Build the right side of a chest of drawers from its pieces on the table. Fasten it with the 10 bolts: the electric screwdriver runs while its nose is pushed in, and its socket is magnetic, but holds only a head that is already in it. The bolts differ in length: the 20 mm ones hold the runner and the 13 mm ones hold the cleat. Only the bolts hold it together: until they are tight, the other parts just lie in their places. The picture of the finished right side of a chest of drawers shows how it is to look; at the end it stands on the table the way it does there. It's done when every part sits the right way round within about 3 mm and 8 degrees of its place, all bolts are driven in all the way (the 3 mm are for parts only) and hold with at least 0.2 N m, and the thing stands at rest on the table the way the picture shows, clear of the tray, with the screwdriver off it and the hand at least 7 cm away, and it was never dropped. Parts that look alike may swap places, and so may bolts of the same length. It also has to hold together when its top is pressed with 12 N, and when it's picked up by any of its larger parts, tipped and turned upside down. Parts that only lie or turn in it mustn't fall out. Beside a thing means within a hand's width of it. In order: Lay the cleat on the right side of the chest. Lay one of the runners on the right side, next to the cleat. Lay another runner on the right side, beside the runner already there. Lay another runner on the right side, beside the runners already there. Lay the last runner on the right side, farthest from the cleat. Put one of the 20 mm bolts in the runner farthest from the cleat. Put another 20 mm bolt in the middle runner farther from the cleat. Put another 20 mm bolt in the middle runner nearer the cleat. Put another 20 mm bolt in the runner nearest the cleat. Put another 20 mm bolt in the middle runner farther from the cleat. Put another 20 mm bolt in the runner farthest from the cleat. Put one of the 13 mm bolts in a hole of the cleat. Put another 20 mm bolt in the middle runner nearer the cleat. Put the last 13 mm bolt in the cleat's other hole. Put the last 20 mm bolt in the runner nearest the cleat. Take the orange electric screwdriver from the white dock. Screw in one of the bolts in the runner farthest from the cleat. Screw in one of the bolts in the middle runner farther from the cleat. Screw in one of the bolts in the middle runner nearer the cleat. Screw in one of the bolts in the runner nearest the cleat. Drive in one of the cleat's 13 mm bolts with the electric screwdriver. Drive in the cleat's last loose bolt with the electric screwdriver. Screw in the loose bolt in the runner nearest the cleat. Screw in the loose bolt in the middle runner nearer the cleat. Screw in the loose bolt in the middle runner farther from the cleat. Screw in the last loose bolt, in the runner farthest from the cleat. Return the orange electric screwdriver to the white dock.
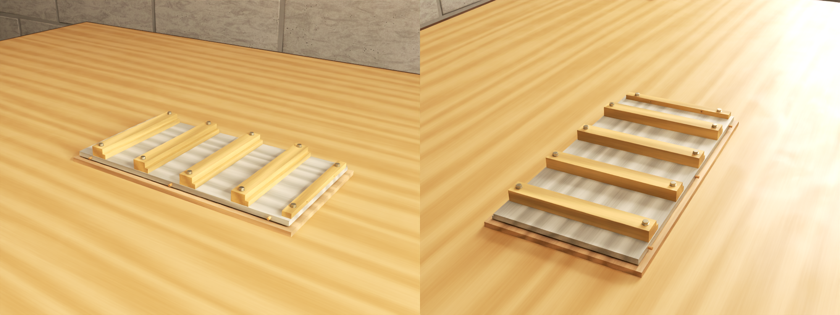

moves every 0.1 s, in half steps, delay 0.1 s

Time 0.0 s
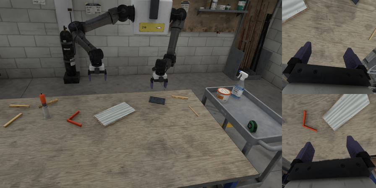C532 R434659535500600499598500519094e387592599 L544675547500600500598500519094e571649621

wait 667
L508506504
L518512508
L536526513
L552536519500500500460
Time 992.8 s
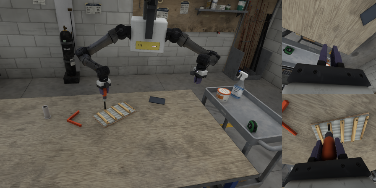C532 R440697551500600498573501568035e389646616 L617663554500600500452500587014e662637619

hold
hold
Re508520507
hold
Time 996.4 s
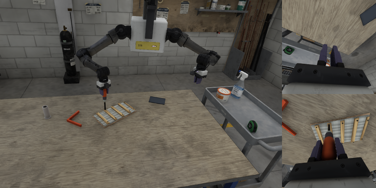C532 R440698551500600498573501568035e390649617 L617663554500600500452500587014e662637619

hold
hold
hold
hold
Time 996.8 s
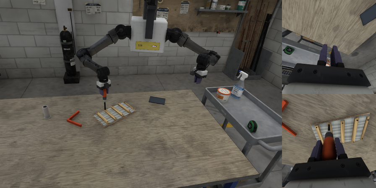C532 R440698551500600498573501568035e390649617 L617663554500600500452500587014e662637619

hold
hold
hold
Re508520507
hold
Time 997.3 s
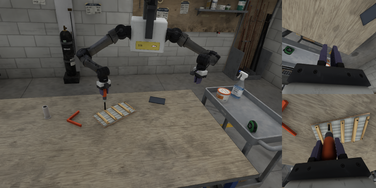C532 R440698551500600498573501568035e390650617 L617663554500600500452500587014e662637619

hold
hold
hold
R501508504
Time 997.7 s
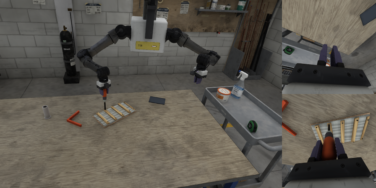C532 R440698551500600498573501568035e391651617 L617663554500600500452500587014e662637619

R503508505501500502500
R510506509498498508500
R516506515492500512500
R521506521487500515500
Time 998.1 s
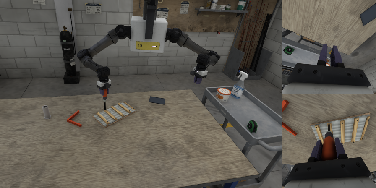C532 R442698552497600496573505568035e391652617 L617663554500600500452500587014e662637619

R522508523485500515500
R522510523485500516500
R522512523485500516500
R522512523485500516500
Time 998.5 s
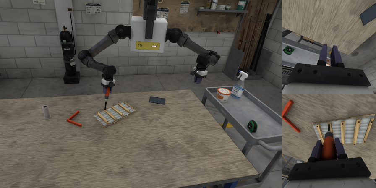C532 R447698557484597484571522566035e393654618 L617663554500600500452500587014e662637619

R522510523487500515500
R518502518490500512500
R511494512494500507500
R506482508500500500500
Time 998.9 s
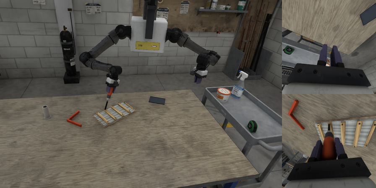C532 R451699561475593475568536564035e395657618 L617663554500600500452500587014e662637619

R503474503505500497500
R502472501511500491500
R501474498515500484500
R499480498516500480500
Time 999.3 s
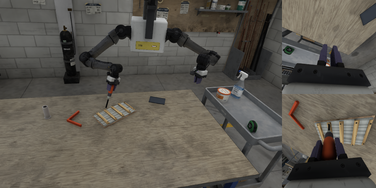C532 R452694562479596480570529565035e394655617 L617663554500600500452500587014e662637619

R499488498518500480500
R498494499518498480500
R498496499518500480500
R499498498515500485500
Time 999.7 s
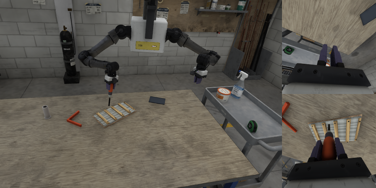C532 R451692561494600493572509568035e392653617 L617663554500600500452500587014e662637619

R501500498509500490500
R501500498504500495500
hold
hold
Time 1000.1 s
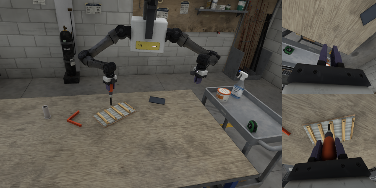C532 R451692561501600499573500569035e392653617 L617663554500600500452500587014e662637619

hold
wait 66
R505498504
R508500509
R510500509
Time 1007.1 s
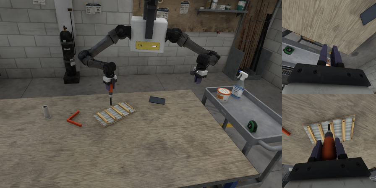C532 R452692562500600499573500569035e392653617 L617663554500600500452500587014e662637619

R508500507
R505502504
R502504501
R500506500
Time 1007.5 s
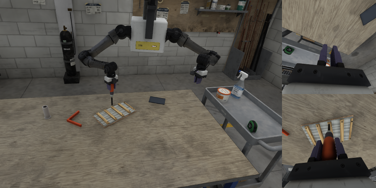C532 R453693563500600499573500569035e393654618 L617663554500600500452500587014e662637619

R498508499
R498508499
R500508500
R500506500
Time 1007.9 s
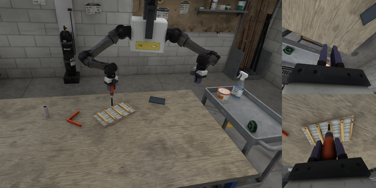C532 R453695563501600499573500569035e393655618 L617663554500600500452500587014e662637619

R500504500
R500506500
R499506502
R499508504
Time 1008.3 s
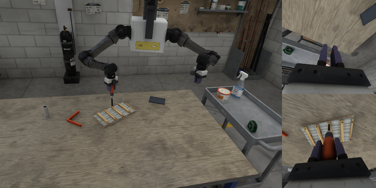C532 R453696563501600499573500569035e393655618 L617663554500600500452500587014e662637619

R499508504
R499510504
R499510504
R501510504
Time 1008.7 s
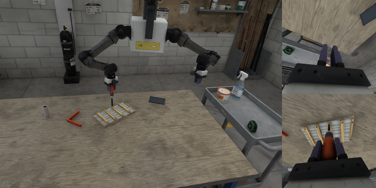C532 R453696563501600499573500569035e392655619 L617663554500600500452500587014e662637619

R501510504
R499512504
hold
R499512504502500501500
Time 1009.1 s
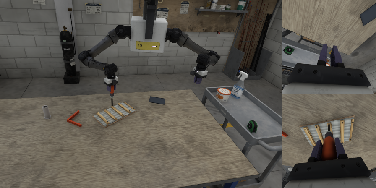C532 R453697563501600499573500569035e392655619 L617663554500600500452500587014e662637619

hold
hold
R501510504
hold
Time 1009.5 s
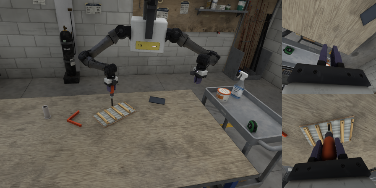C532 R453697563501600499573500569035e392655619 L617663554500600500452500587014e662637619

hold
hold
hold
hold
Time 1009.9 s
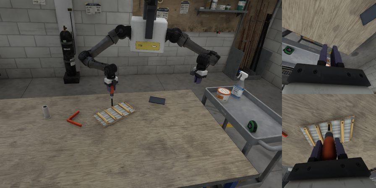C532 R453697563501600499573500569035e392655619 L617663554500600500452500587014e662637619

hold
hold
R499510504
hold
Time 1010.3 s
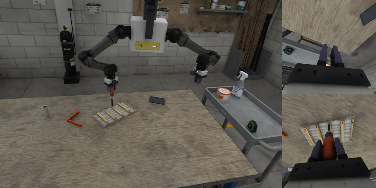C532 R453697563501600499573500569035e392655619 L617663554500600500452500587014e662637619

R499510504
hold
R501510504
hold
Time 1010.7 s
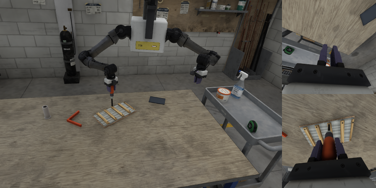C532 R453697563501600499573500569035e392655619 L617663554500600500452500587014e662637619

R499512504
R499510504
hold
R501510504
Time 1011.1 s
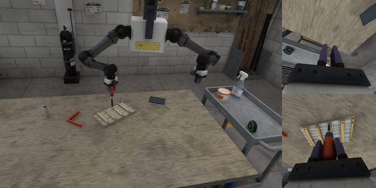C532 R453697563501600499573500569035e392655619 L617663554500600500452500587014e662637619

hold
hold
hold
R499510504
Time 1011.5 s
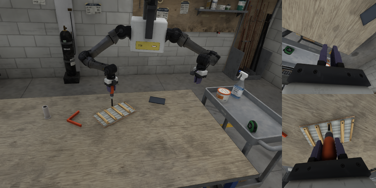C532 R453698563501600499573500569035e393655619 L617663554500600500452500587014e662637619

hold
hold
R501510504
hold
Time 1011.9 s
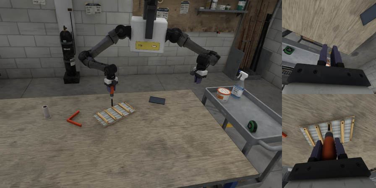C532 R453698563501600499573500569035e393655619 L617663554500600500452500587014e662637619

hold
hold
R499510504
hold
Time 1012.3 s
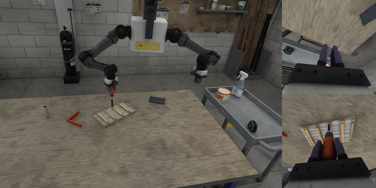C532 R453698563501600499573500569035e393655619 L617663554500600500452500587014e662637619

hold
hold
hold
hold
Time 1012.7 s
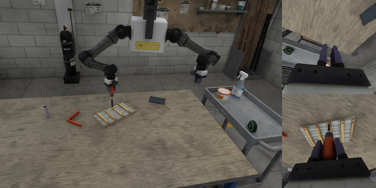C532 R453698563501600499573500569035e393655619 L617663554500600500452500587014e662637619

R499510504
hold
hold
hold
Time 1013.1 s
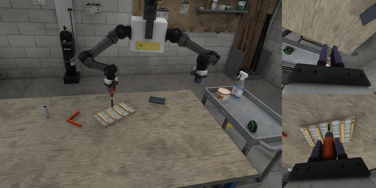C532 R453698563501600499573500569035e393655619 L617663554500600500452500587014e662637619

hold
hold
hold
hold
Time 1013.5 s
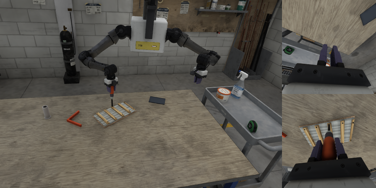C532 R453698563501600499573500569035e393655619 L617663554500600500452500587014e662637619

hold
hold
hold
R501510504
hold
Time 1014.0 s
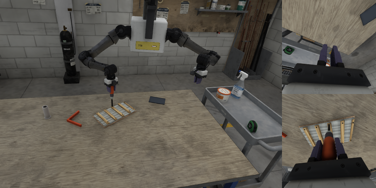C532 R453698563501600499573500569035e393655619 L617663554500600500452500587014e662637619

hold
hold
R499510504
hold
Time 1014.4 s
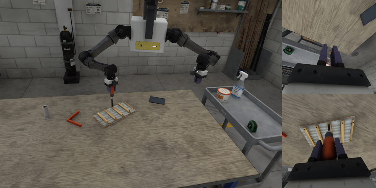C532 R453698563501600499573500569035e393655619 L617663554500600500452500587014e662637619

hold
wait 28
R501508504501500502500
R505506506499500504500
R511504512495500509500
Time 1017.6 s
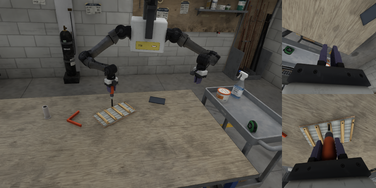C532 R453698563500600498573501569035e393656619 L617663554500600500452500587014e662637619

R518504518490500512500
R521506523487500515500
R522508523487500515500
R522510523487500517500
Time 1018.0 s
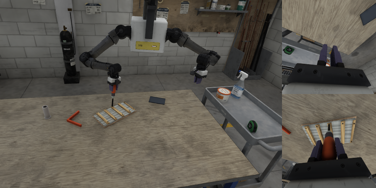C532 R458698567489599488572516568035e395658618 L617663554500600500452500587014e662637619

R524512524485500516500
R524512524485500515500
R521510521488500513500
R516502517491500510500
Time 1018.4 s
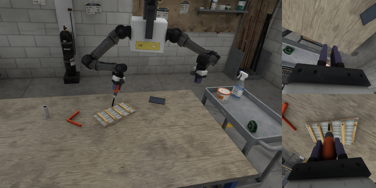C532 R463699572477594477569533565035e400663618 L617663554500600500452500587014e662637619

R511492512496500507500
R506480508500500500500
R503472503504500495500
R500474500510500488500
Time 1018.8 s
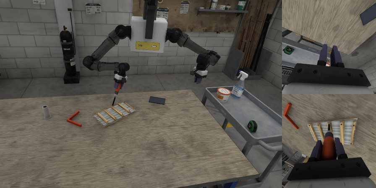C532 R464696574476594476568534565035e401664617 L617663554500600500452500587014e662637619

R501478498515500484500e482474491
R499482498518500482500e477464487
R499486498518500480500
R499494498518502480500
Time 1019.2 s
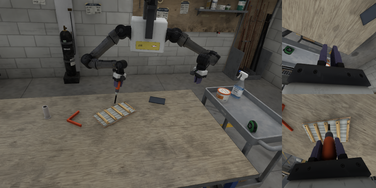C532 R464692573489599488572516568035e397659615 L617663554500600500452500587014e662637619

R500500500518500482500
R500500500513500485500
R499498498509500490500
hold
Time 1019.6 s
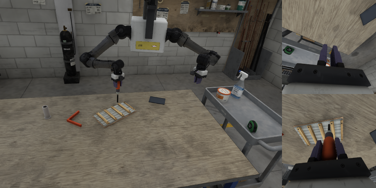C532 R464692573500600499573501569035e396657617 L617663554500600500452500587014e662637619

R500498500501500498500
hold
hold
hold
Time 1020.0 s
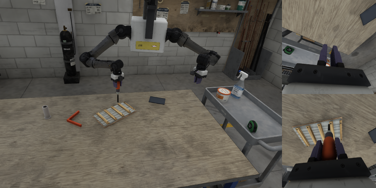C532 R464692573501600499573500569035e395657617 L617663554500600500452500587014e662637619

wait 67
R502500501
R505500506
R508500509
R508500509
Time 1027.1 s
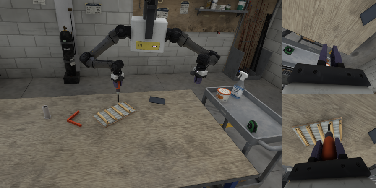C532 R465693574501600499573500569035e396658617 L617663554500600500452500587014e662637619

R507500506
R503504503
R500506500
R500506500
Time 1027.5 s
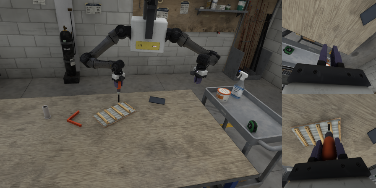C532 R466694575501600499573500569035e396658617 L617663554500600500452500587014e662637619

R500506500
R500506500
R500504500
R500506500
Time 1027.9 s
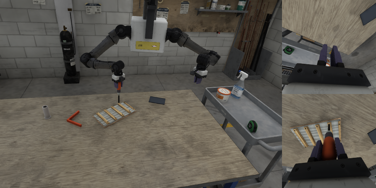C532 R466695575501600499573500569035e396659617 L617663554500600500452500587014e662637619

hold
R499506502
hold
R499506502
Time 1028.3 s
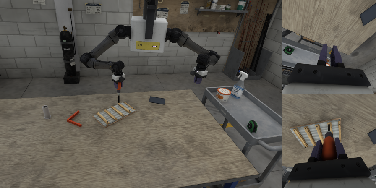C532 R466695575501600499573500569035e396659618 L617663554500600500452500587014e662637619

R499508502
R499506504
R499508504502500501500
hold
